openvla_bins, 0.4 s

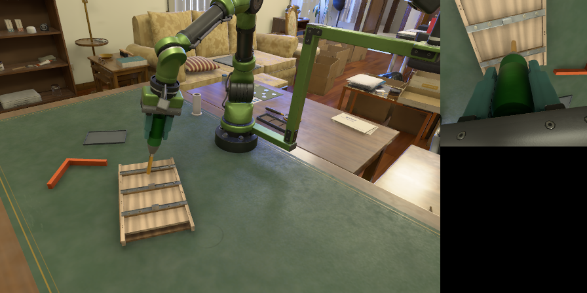R -171 -36 741, -28 79 55, -91 -4 -41, 38. Camera 1331, 5 -85 -53

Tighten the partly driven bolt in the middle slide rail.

150 133 118 119 151 95 76
